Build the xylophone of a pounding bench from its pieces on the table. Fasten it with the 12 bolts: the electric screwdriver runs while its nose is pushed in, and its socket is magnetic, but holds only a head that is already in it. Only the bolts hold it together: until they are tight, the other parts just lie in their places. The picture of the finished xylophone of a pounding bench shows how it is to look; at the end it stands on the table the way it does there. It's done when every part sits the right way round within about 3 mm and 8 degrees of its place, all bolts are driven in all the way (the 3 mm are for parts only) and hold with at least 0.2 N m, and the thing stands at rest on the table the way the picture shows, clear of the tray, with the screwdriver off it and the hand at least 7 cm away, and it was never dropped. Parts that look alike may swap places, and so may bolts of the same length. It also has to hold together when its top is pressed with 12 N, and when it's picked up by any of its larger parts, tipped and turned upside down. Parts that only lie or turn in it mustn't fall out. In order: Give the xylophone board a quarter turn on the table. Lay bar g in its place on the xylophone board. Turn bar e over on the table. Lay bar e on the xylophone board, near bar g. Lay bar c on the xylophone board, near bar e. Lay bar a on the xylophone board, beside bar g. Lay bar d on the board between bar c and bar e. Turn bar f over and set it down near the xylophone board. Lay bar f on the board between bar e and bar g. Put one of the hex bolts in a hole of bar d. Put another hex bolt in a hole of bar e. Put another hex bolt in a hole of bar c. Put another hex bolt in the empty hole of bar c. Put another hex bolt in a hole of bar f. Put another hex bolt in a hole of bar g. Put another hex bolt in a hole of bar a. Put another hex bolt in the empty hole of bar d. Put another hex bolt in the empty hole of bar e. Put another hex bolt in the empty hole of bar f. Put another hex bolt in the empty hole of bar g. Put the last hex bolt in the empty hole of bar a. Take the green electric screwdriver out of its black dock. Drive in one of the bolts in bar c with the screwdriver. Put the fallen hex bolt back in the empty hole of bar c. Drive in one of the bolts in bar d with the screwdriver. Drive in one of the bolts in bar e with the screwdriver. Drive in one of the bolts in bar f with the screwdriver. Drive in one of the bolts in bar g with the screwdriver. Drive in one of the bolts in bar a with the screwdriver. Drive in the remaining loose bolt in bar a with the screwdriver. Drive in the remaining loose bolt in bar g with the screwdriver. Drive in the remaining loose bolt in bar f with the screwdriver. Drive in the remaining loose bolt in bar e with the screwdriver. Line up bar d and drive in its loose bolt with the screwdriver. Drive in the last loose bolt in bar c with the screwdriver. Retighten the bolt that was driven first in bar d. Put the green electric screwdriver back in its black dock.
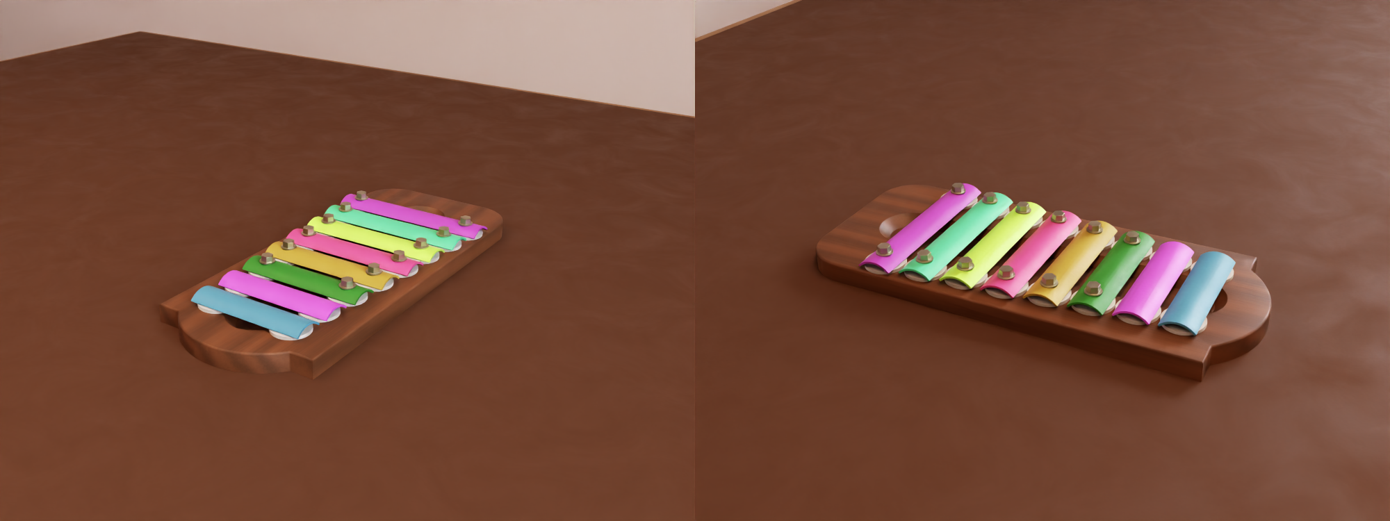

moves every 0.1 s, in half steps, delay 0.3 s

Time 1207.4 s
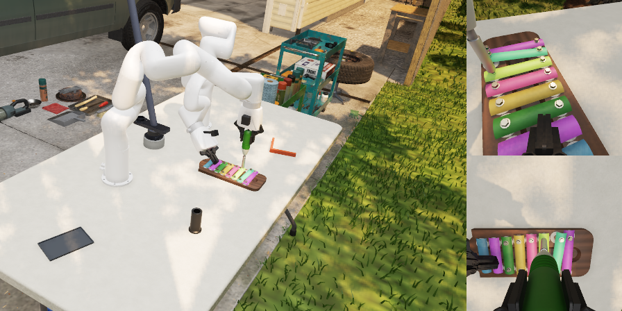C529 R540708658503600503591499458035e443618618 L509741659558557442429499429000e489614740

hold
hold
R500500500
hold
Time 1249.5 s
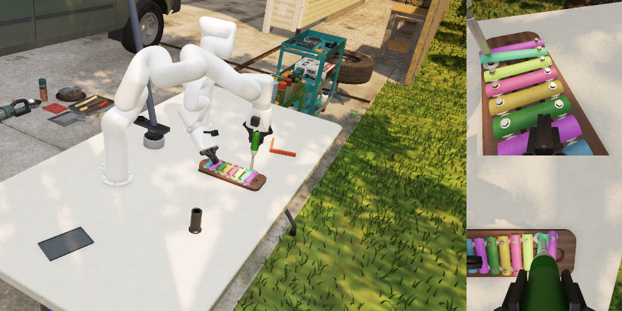C529 R549707654503600504591499458035e450621616 L509741659558556442429499429000e489614740

hold
hold
hold
hold
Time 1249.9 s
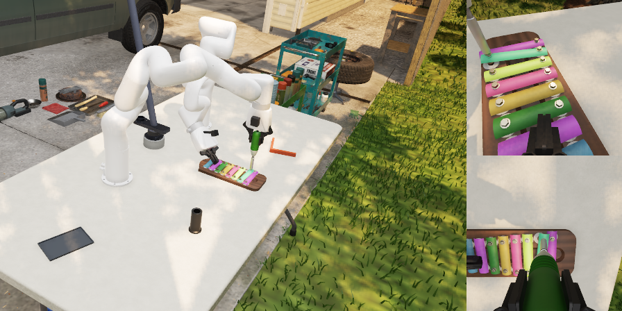C529 R549707654503600504591499458035e450621616 L509741659558556442429499429000e489614740

hold
hold
hold
hold
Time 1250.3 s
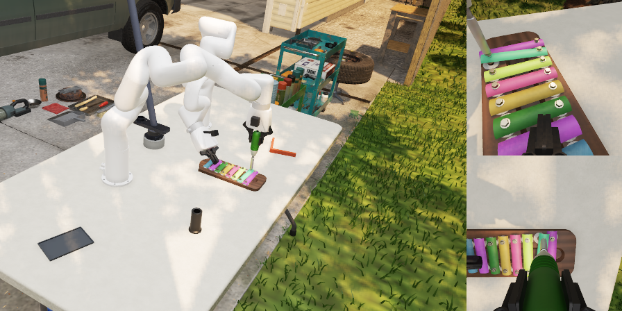C529 R549707654503600504591499458035e450621616 L509741659558556442429499429000e489614740

hold
hold
hold
hold
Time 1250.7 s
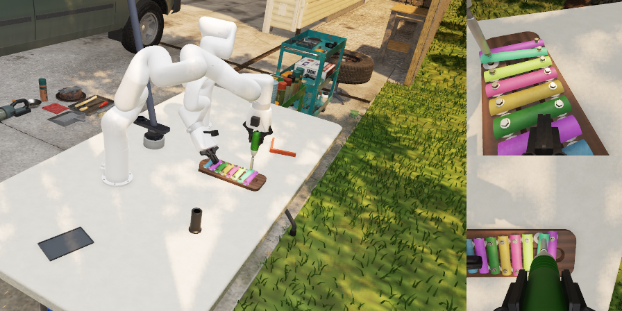C529 R549707654503600504591499458035e450621616 L509741659558556442429499429000e489614740

hold
hold
hold
hold
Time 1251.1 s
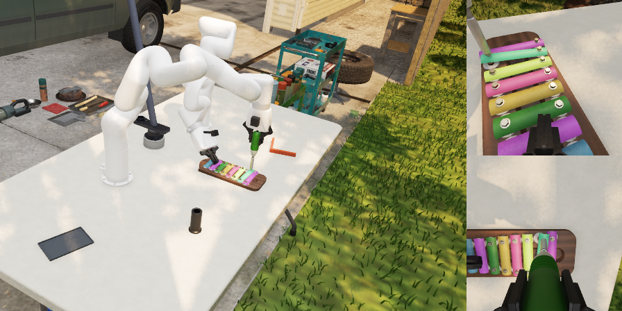C529 R549707654503600504591499458035e450621616 L509741659558556442429499429000e489614740

hold
hold
hold
hold
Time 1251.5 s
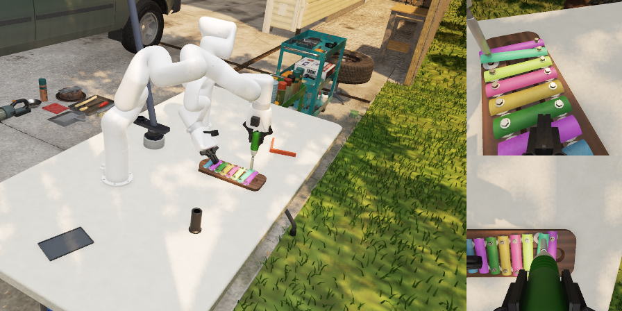C529 R549707654503600504591499458035e450621616 L509741659558556442429499429000e489614740

hold
hold
hold
hold
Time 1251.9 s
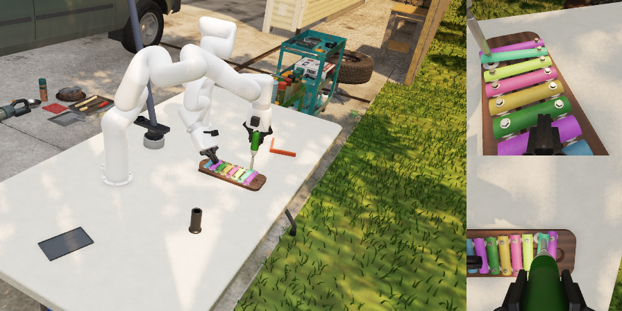C529 R549707654503600504591499458035e450621616 L509741659558556442429499429000e489614740

hold
hold
hold
hold
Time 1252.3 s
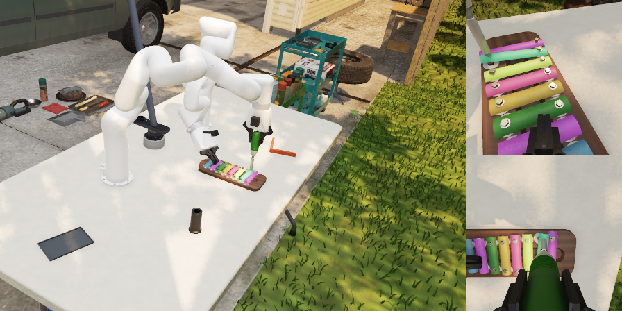C529 R549707654503600504591499458035e450621616 L509741659558556442429499429000e489614740

hold
hold
hold
hold
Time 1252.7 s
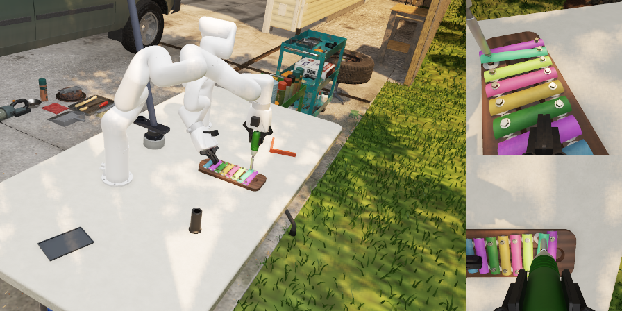C529 R549707654503600504591499458035e450621616 L509741659558556442429499429000e489614740

hold
hold
hold
hold
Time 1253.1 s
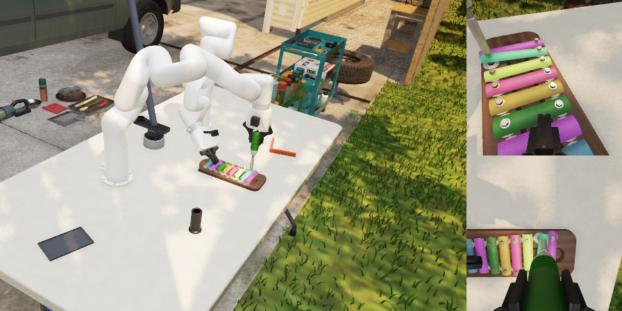C529 R549707654503600504591499458035e450621616 L509741659558556442429499429000e489614740

hold
hold
hold
hold
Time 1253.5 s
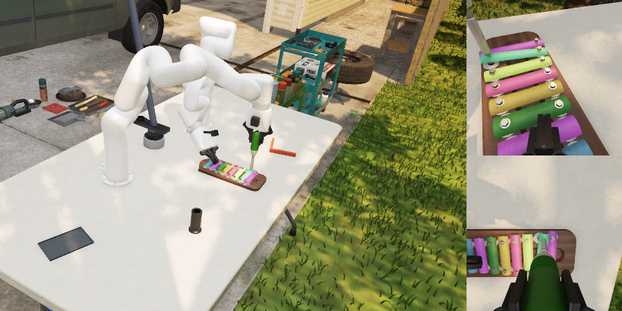C529 R549707654503600504591499458035e450621616 L509741659558556442429499429000e489614740

hold
hold
hold
hold
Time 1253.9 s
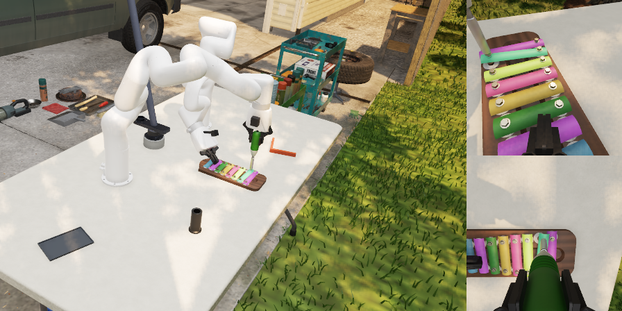C529 R549707654503600504591499458035e450621616 L509741659558556442429499429000e489614740

hold
hold
hold
hold
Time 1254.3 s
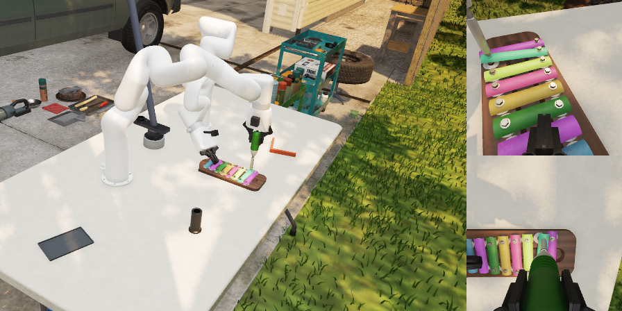C529 R549707654503600504591499458035e450621616 L509741659558556442429499429000e489614740

hold
hold
hold
hold
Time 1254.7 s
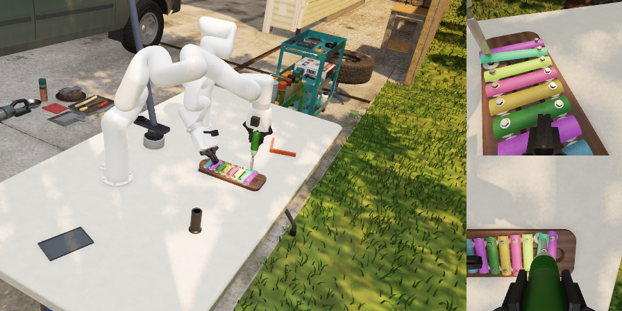C529 R549707654503600504591499458035e450621616 L509741659558556442429499429000e489614740

hold
hold
hold
hold
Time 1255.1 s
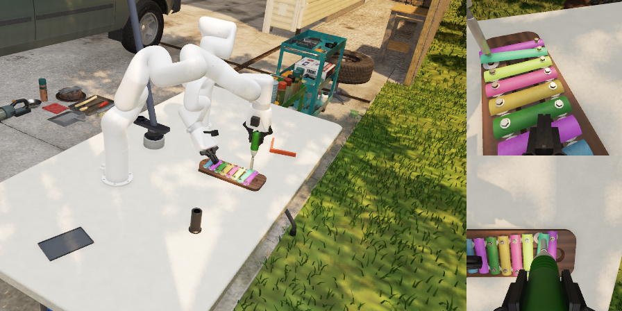C529 R549707654503600504591499458035e450621616 L509741659558556442429499429000e489614740

hold
hold
hold
hold
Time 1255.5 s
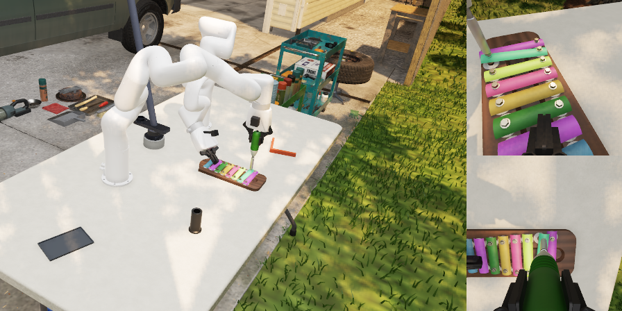C529 R549707654503600504591499458035e450621616 L509741659558556442429499429000e489614740

hold
hold
hold
hold
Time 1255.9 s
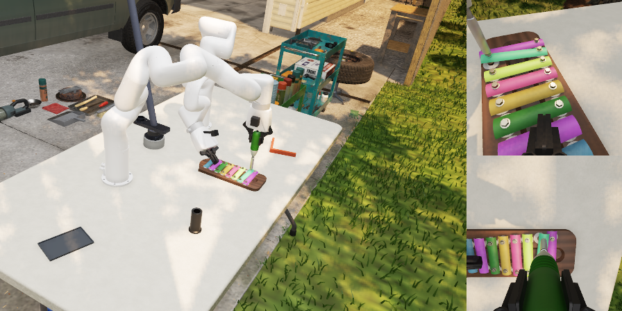C529 R549707654503600504591499458035e450621616 L509741659558556442429499429000e489614740

hold
hold
hold
R500502500499500498500
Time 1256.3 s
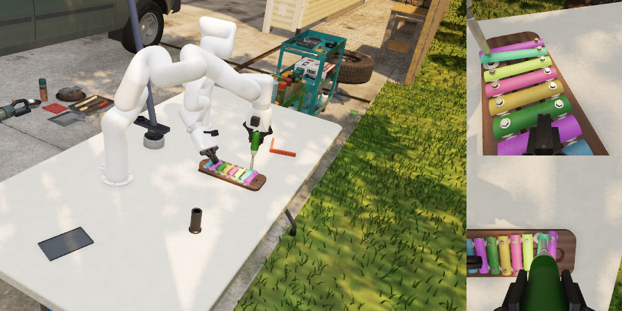C529 R549707654503600504591499458035e450621616 L509741659558556442429499429000e489614740

R498502501
R499502503
R499502503499500498500
hold
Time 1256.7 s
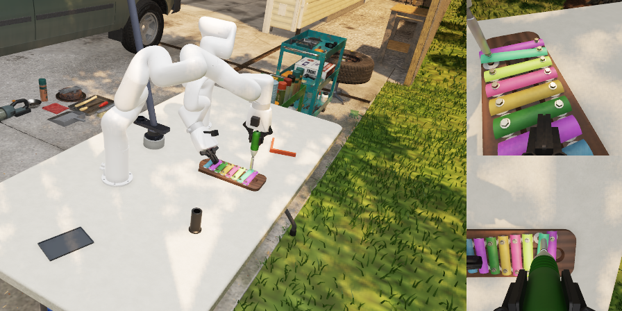C529 R549707654503600504591499458035e450621616 L509741659558556442429499429000e489615740

R499502503497500499500
hold
hold
R500502500499500498500
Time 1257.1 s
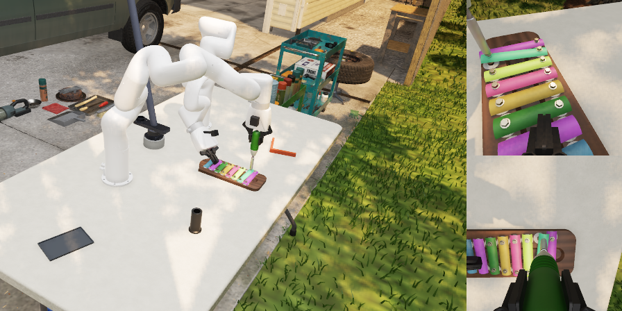C529 R549707654504600503591498458035e449621617 L509741659558556442429499429000e489614740

R499502503
hold
R499502503499500498500
hold
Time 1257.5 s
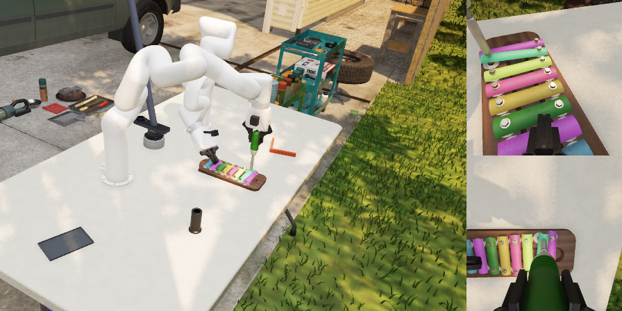C529 R549707655504600502591497458035e449621617 L509741659558556442429499429000e489615740

R499502503497500499500
hold
hold
R500502500
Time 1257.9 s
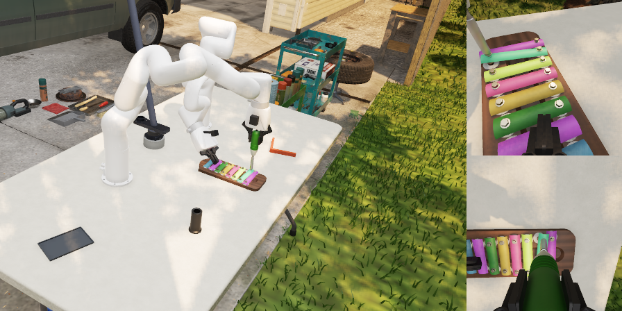C529 R549707655505600501591496458035e449621618 L509741659558556442429499429000e489614740

R499502503499500498500
hold
R499502503499500498500
hold
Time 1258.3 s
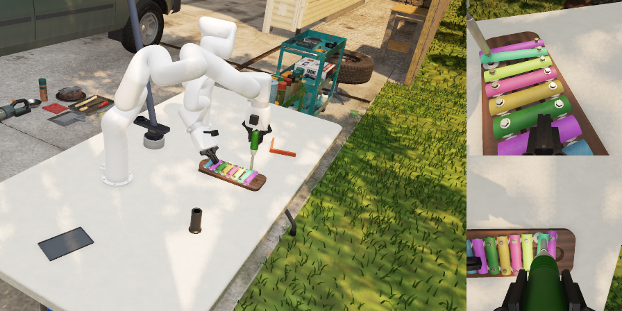C529 R549707656505600500591496458035e449621618 L509741659558556442429499429000e489615740

R499502503497500499500
hold
R499502503
R500502500499500498500
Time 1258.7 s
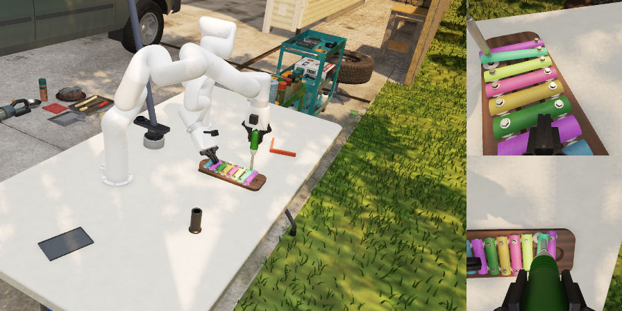C529 R549707656505600498591495458035e449621618 L509741659558556442429499429000e489614740

hold
R499502503
hold
R499502503497500499500
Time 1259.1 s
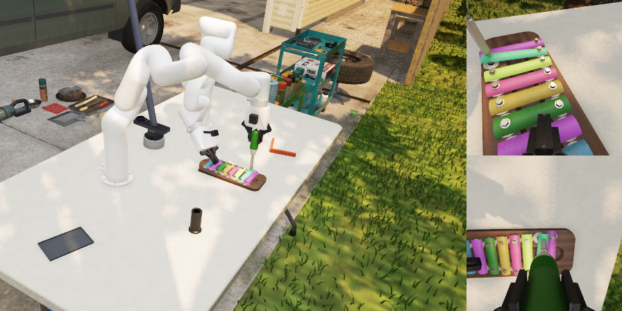C529 R549707657506600497591494459035e449621619 L509741659558556442429499429000e489615740

hold
hold
R500502500
R501502502499500498500
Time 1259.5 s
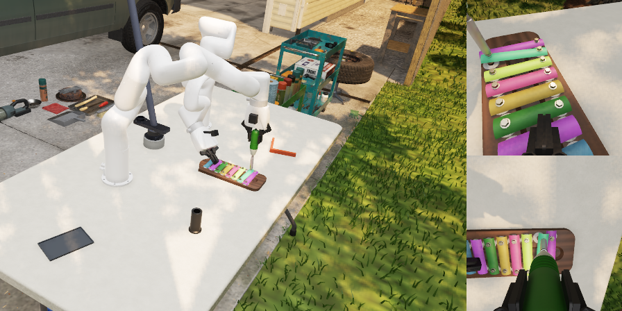C529 R548707657506600496591493459035e449621619 L509741659558556442429499429000e489615740

hold
hold
hold
hold
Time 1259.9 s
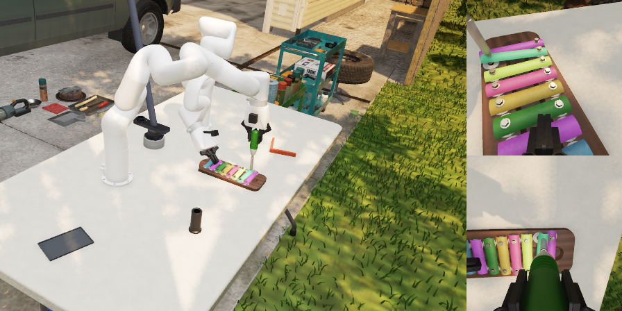C529 R548707657506600495591492459035e449621619 L509741659558556442429499429000e489615740

R502502499
R501502497
hold
hold
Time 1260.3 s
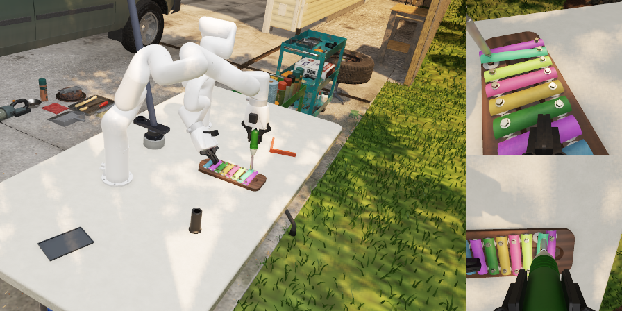C529 R548707657506600495591492459035e449621619 L509741659558556442429499429000e489615740

hold
hold
hold
hold
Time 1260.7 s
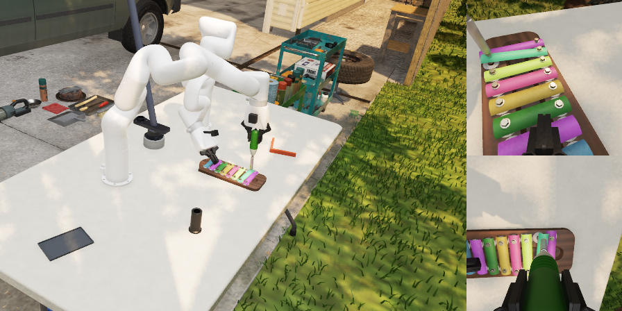C529 R548707657506600495591492459035e449621619 L509741659558556442429499429000e489615740

hold
hold
hold
hold
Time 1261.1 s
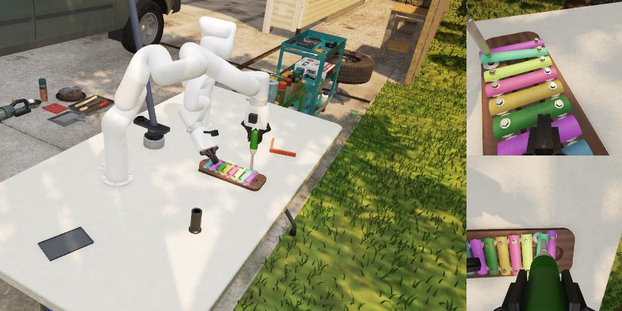C529 R548707657506600495591492459035e449621619 L509741659558556442429499429000e489615740

hold
hold
hold
hold
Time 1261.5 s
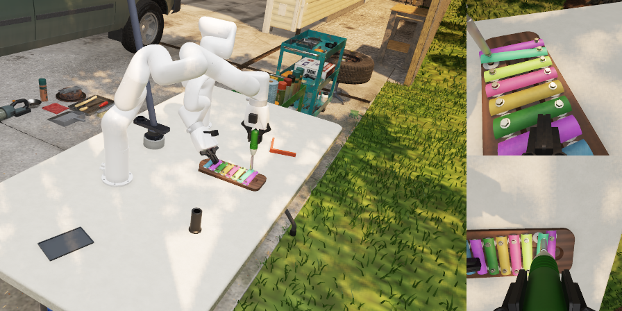C529 R548707657506600495591492459035e449621619 L509741659558556442429499429000e489615740

hold
hold
hold
hold
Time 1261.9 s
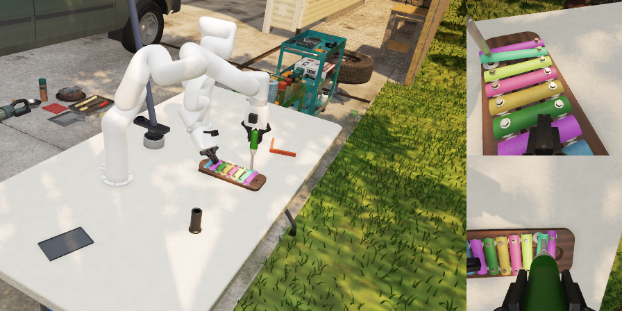C529 R548707657506600495591492459035e449621619 L509741659558556442429499429000e489615740

hold
hold
hold
hold
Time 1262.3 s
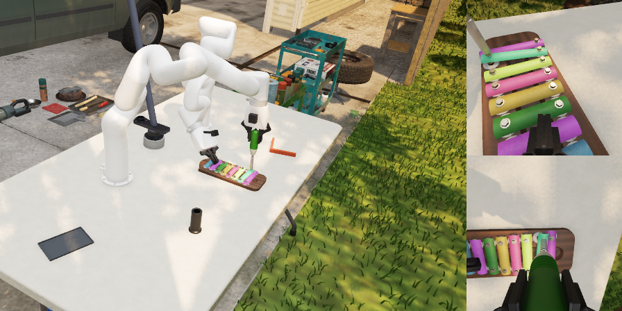C529 R548707657506600495591492459035e449621619 L509741659558556442429499429000e489615740

hold
hold
hold
hold
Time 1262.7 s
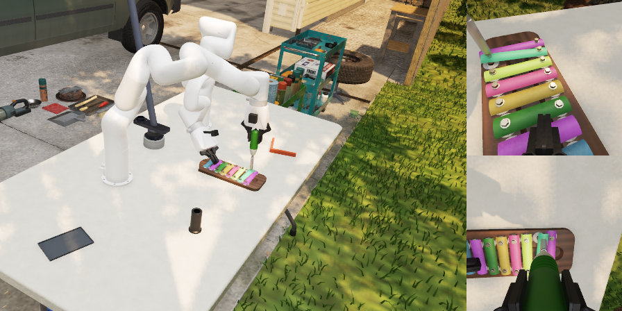C529 R548707657506600495591492459035e449621619 L509741659558556442429499429000e489615740

hold
hold
hold
hold
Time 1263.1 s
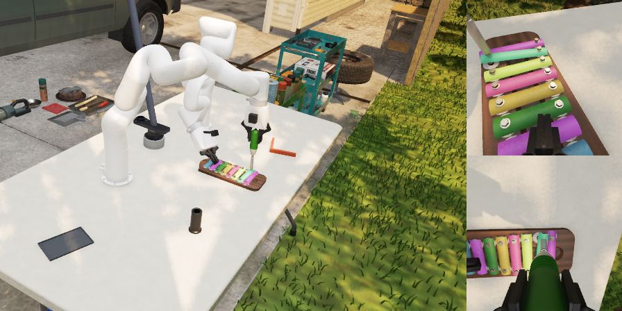C529 R548707657506600495591492459035e449621619 L509741659558556442429499429000e489615740

hold
hold
hold
hold
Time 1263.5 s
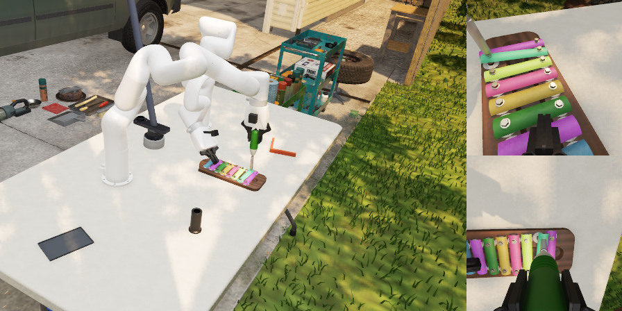C529 R548707657506600495591492459035e449621619 L509741659558556442429499429000e489615740

hold
hold
hold
hold
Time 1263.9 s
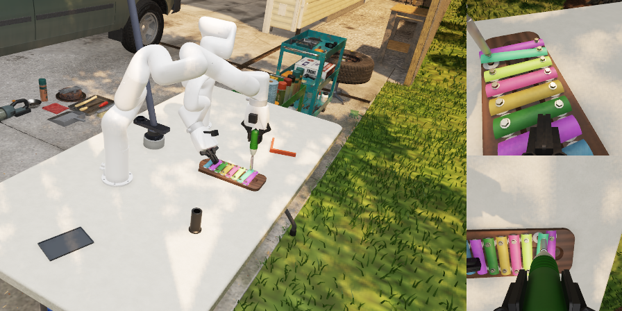C529 R548707657506600495591492459035e449621619 L509741659558556442429499429000e489615740

hold
hold
hold
hold
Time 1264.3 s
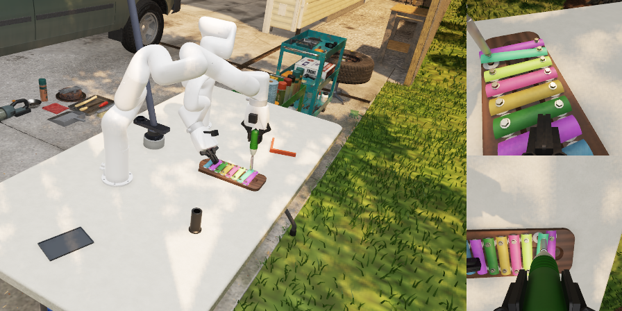C529 R548707657506600495591492459035e449621619 L509741659558556442429499429000e489615740

hold
hold
hold
hold
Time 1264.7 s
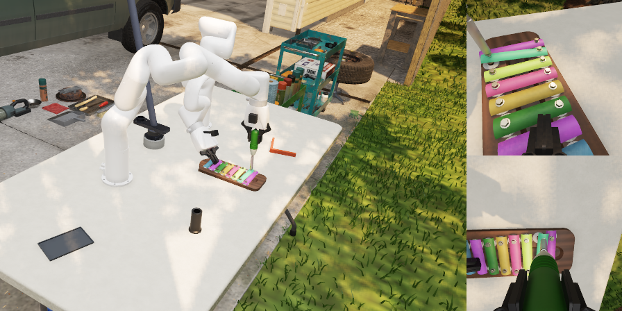C529 R548707657506600495591492459035e449621619 L509741659558556442429499429000e489615740

hold
hold
hold
hold
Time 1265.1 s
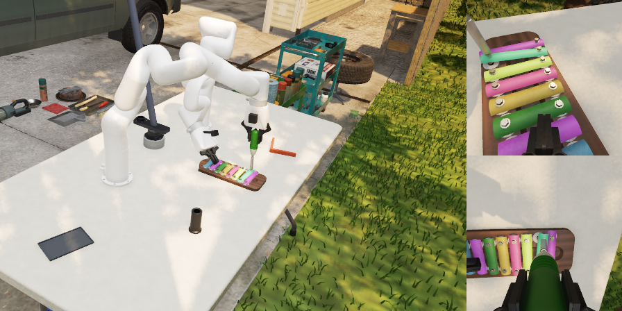C529 R548707657506600495591492459035e449621619 L509741659558556442429499429000e489615740

hold
hold
hold
hold
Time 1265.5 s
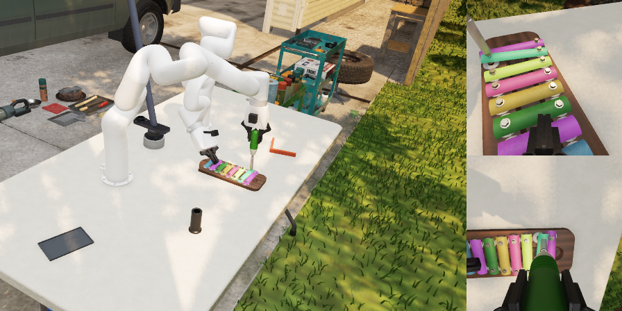C529 R548707657506600495591492459035e449621619 L509741659558556442429499429000e489615740

hold
hold
hold
hold
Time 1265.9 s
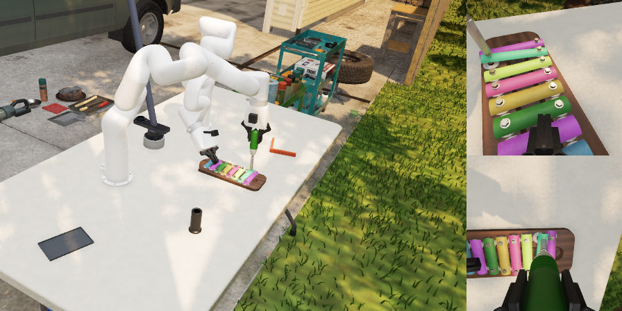C529 R548707657506600495591492459035e449621619 L509741659558556442429499429000e489615740

hold
hold
hold
hold
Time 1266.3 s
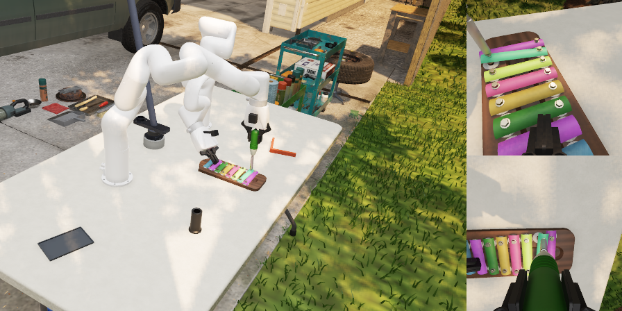C529 R548707657506600495591492459035e449621619 L509741659558556442429499429000e489615740

hold
hold
hold
hold
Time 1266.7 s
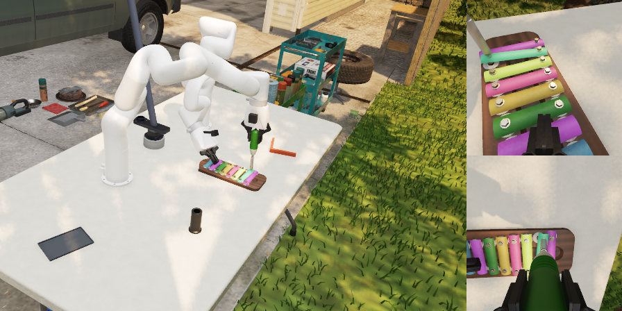C529 R548707657506600495591492459035e449621619 L509741659558556442429499429000e489615740

hold
hold
hold
hold
